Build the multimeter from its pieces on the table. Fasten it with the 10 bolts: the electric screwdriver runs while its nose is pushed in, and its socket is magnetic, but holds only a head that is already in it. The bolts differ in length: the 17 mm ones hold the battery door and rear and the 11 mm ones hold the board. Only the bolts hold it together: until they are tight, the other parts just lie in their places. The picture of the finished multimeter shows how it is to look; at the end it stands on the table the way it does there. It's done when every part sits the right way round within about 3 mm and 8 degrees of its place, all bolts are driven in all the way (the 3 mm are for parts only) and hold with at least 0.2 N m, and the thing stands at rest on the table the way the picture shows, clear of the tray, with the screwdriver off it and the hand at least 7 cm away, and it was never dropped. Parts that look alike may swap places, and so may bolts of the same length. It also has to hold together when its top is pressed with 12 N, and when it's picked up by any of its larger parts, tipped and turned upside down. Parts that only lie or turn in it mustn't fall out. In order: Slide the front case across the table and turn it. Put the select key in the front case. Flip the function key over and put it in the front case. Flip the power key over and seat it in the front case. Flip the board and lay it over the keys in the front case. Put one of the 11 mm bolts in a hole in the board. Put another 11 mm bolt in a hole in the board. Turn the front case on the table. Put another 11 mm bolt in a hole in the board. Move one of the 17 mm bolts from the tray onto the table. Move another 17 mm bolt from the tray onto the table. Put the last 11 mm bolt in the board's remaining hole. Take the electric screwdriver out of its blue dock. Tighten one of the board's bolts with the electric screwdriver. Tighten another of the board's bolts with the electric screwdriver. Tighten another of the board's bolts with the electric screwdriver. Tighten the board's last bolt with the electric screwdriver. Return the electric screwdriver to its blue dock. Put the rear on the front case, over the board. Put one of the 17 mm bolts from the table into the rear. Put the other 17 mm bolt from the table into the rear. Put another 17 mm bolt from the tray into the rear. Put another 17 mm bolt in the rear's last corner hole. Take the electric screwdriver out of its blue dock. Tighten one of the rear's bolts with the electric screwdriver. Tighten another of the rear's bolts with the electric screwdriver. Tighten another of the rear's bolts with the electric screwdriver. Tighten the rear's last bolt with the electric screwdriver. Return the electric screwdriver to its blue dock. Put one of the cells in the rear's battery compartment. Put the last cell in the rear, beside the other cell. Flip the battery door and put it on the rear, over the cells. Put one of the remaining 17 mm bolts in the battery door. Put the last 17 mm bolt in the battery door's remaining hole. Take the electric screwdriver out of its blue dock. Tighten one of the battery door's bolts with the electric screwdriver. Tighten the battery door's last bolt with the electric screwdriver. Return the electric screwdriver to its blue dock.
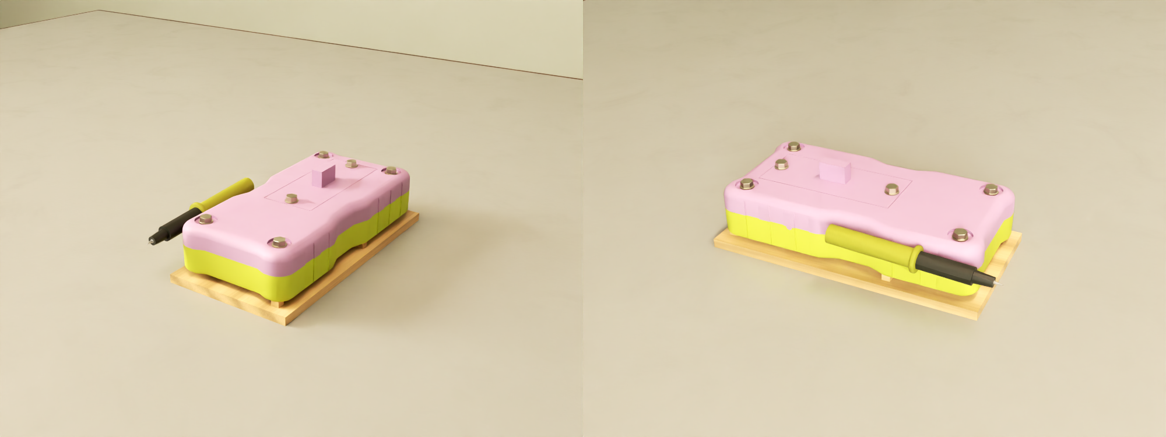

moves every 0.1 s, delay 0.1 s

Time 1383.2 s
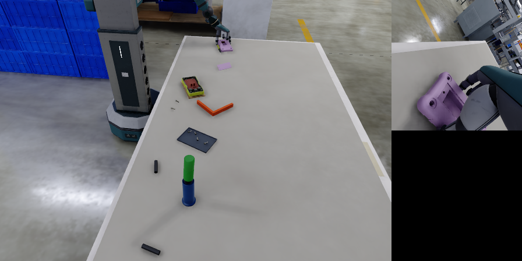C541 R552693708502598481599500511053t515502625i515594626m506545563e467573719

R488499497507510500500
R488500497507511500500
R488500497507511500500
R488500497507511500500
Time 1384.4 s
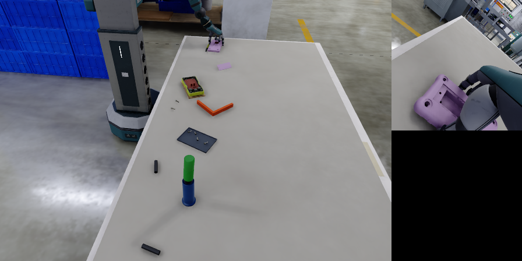C541 R539693706502600506597500474053t515502625i515594626m506545563e464566715

Rt501508501i500492501
Rt500503500i500497500
Rt500499500i500501500
Rt500497500i500503500
Rt500496500i500504500
Rt500490499i500508498m500499504
Ri500505499m500500506
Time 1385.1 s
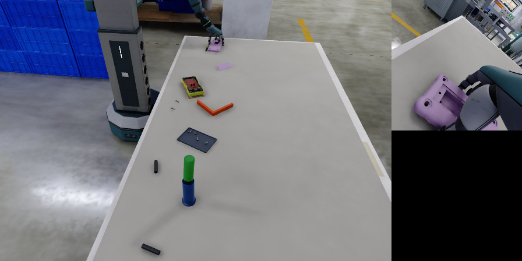C541 R539693706501600506597500474058t515498625i515598625m506545563e464566715

Rm500500506
Rm500500506
Rm500499505
Rm500499504
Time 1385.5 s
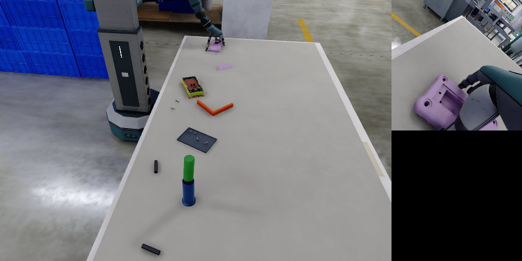C541 R539693706502600506597500474069t515490624i515603624m506544570e464566715

hold
Ri500501500
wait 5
R500499500t500498500i500501500
R499488500
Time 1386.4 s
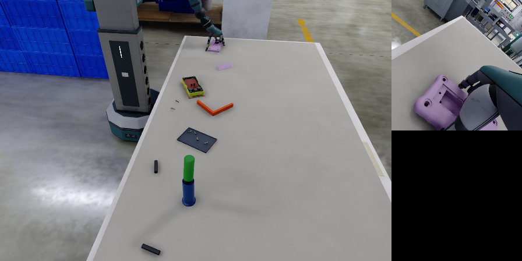C541 R539693706502600506597500474069t515490624i515604624m506543574e464566715

R499474499
R498467495
R496469491499501501500i500502499
R497480492
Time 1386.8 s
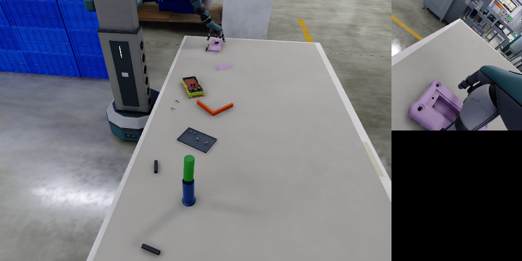C541 R539685706502600506597500474070t516488623i515604624m506543574e462559715

hold
R500499499
R501500500500500500500
hold
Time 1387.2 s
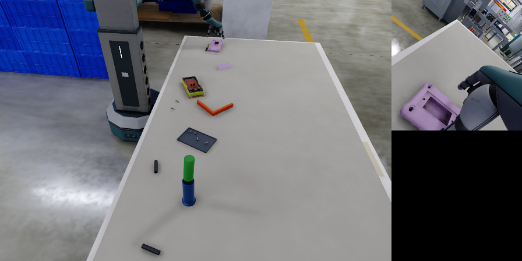C541 R538680704501600505596500473069t515488623i515602625m506543574e460554715

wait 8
Ri501504499m500500503
Ri503504499m499501518
Ri504504499m498520540
Ri505502500m498550545
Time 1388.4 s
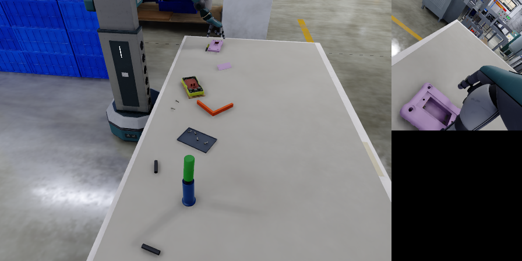C541 R538680704501600505596500473070t515488623i516604624m506543581e460554715

Rm499559529
Rm500535510
Rm500519500
hold
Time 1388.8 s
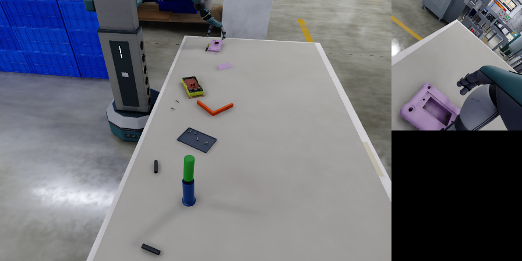C541 R538680704501600505596500473096t515488623i521606624m504595626e460554715

hold
R497499494499500500500
R493499487
R491500482498501501500
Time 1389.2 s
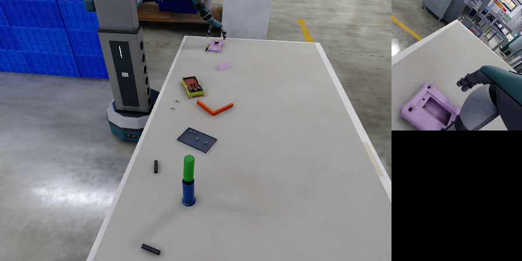C541 R538680703501600505596500473096t515488623i521606624m504606625e460554714

R492500482498500501500
R495500488
R497500494499500500500
hold
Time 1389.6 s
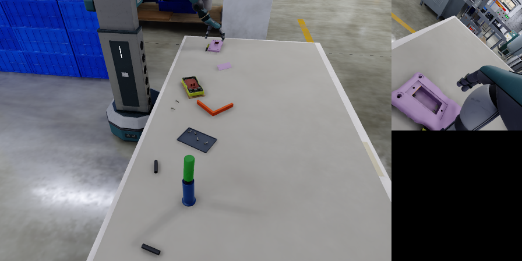C541 R535680696500600502596500473096t515488623i521606624m504606625e459553711

R500500500
hold
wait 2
R500506502
R501517505501500500500
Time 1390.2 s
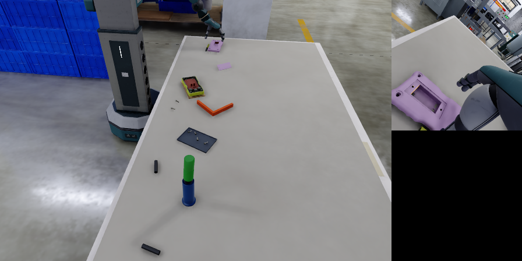C541 R534680696500600502596500473096t515488623i521606624m504606625e459553711

R502524507
R502526506
R501522503
R501518501
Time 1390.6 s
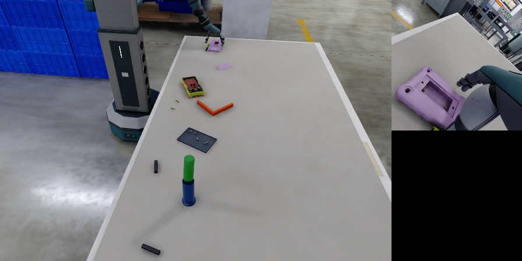C541 R535688698500600503596501473096t515488623i521606624m504606625e462560711

R500511500
R500505500
hold
Rt500502501i500498501m500499500
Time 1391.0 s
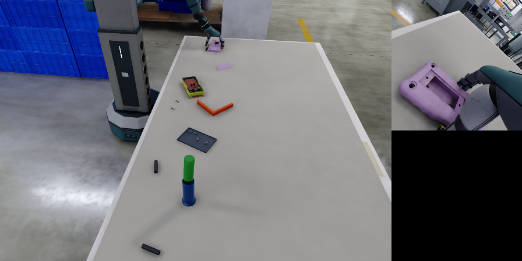C541 R535693698500600503596500473096t515488623i521606624m504606625e463564711

Rt500516501i500485501m500488500
Rt500513501i500489501
Rt500508501i500493500m500488500
Rt500506503i500498501m500500501
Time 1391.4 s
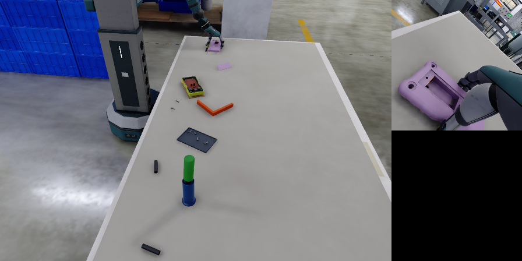C541 R535693698500600503596500473092t515492622i521599625m504599625e463564711

Rt500515504i499491503m500497501
Rt500524503i499485503m500494500
Rt500525503i499483502m500492500
Rm500492500
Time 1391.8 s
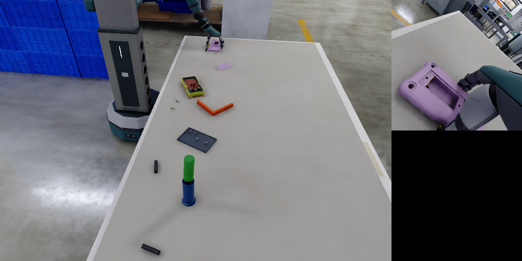C541 R535693698500600503596500473090t515494625i521599626m504599626e463564711

hold
Ri500484502
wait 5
R500498500
R500490500
R501481500
R501473500
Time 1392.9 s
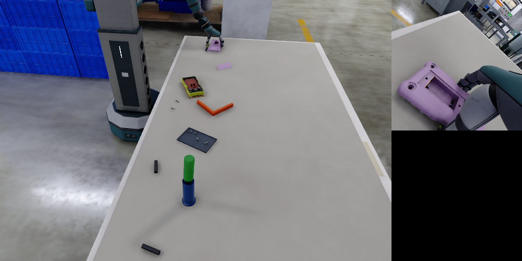C541 R535692698500600503596501473089t515494625i521598626m504598626e463563711

R499473500
R499483500
hold
Rt501524503
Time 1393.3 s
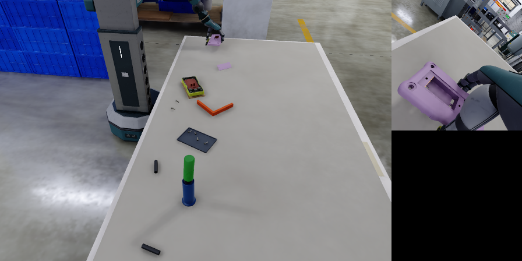C541 R535682698501600503596500473089t515494625i521598626m504598626e460555712

hold
R500499500
Rt501523503i500483502
hold
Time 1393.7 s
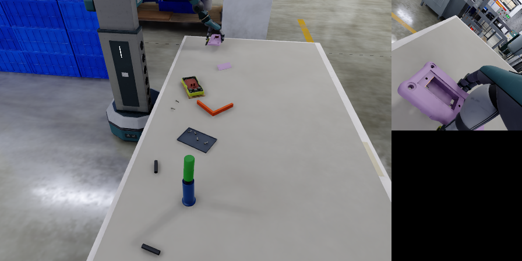C541 R535682698500600503596500473089t515494625i521598626m504598626e460555712

hold
hold
hold
hold
hold
hold
hold
hold
Ri499483502
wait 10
Rt502523503
hold
hold
hold
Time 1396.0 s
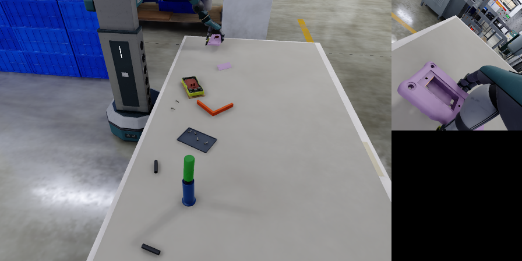C541 R535682698500600503596500473089t515494625i521598626m504598626e460555712

Rt500523503
hold
hold
hold
Rt501522503
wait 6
Rt500522503
R500499506500499500500
R498498518500497500500
R496498531500494500500i500483502
R494497542500492500500
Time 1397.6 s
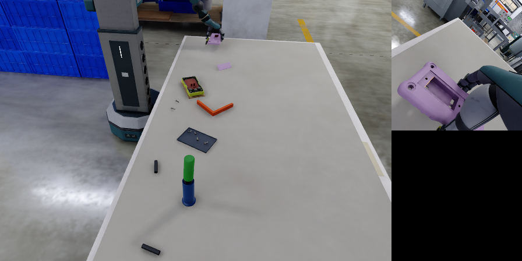C541 R535682703500600503597500476089t515494625i521598626m504598626e460555713

R494497548500491501500
R494497551501491501500
R495498551501491501500
R495497551500491500500t501522503
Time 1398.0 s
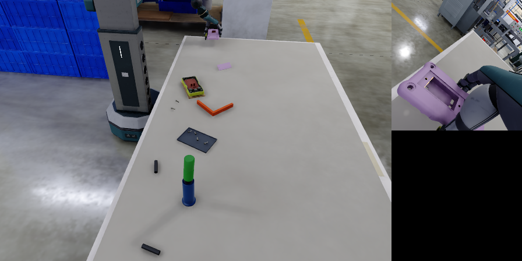C541 R532681722499600503599501488089t515494625i522597626m504598626e460552723

R495497551500490501500
R495497551500490501500
R495497551500491501500
R494497552501491500500m499493501
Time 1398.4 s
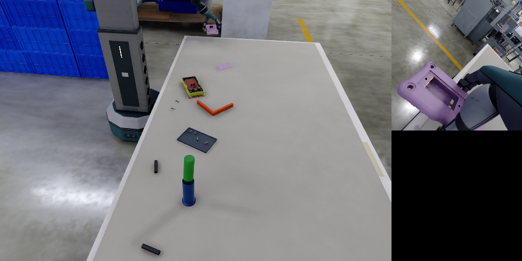C541 R531680743498600503600502502089t515494625i522597626m504598626e460550733

R494497553501491500500
R495497553500490501500
R495497551500490501500m499493500
R494498547500491501500
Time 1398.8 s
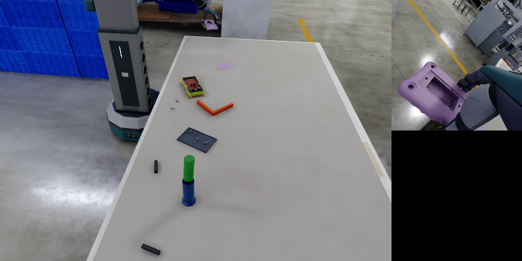C541 R529679764497600502599503516089t515494625i521597626m504597626e458550744

R495498538500493500500
R496499521
hold
hold
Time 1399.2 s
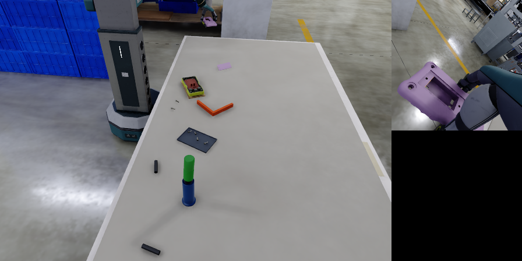C541 R527678776496600502597503524089t515494625i521597626m504597626e457550751

hold
R500500501
B498500500
B495500500
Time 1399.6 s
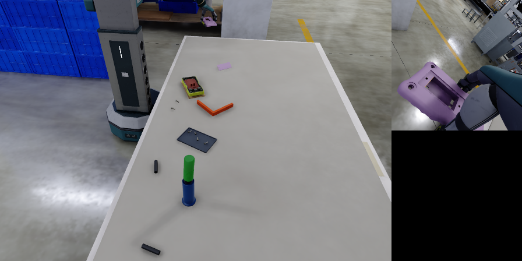C541 R527678776496600502597503524089t515494625i521597626m504597626e457550751

Rt501521503 B489500500
B483500500
Rm500494500 B477500500
Rt500522503 B472500500
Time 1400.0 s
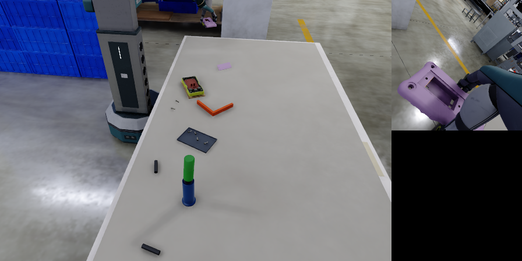C541 R527678771496600502597503524089t515493625i521597626m504597626e456550747

B466500500
B461500500
B456500500
Rt500521503 B451500500
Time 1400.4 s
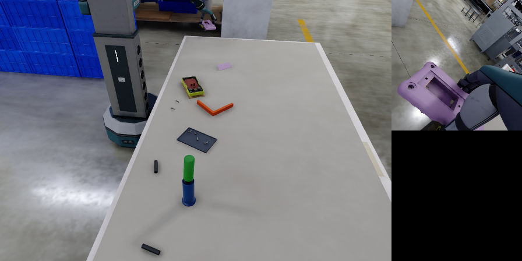C541 R524678756496600502597503524089t515494625i521597626m504597626e454550734

B446500500
B442500500
B439500500
B436500500
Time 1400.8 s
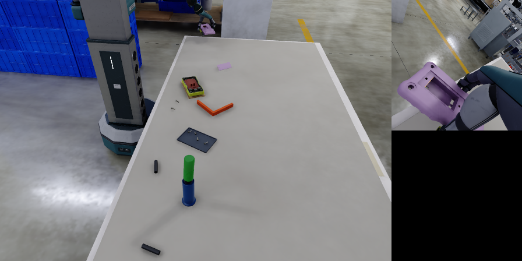C541 R521678734496600502597503524089t515494625i521597626m504597626e451550712

B432500500
B429500500
B427500500
B426500500
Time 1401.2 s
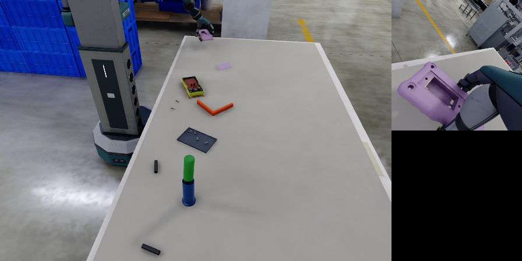C541 R517678706496600502597503524089t515494625i521597626m504597626e447550685

B424500501
B422500501
B422500500
Rt501521503 B422500500
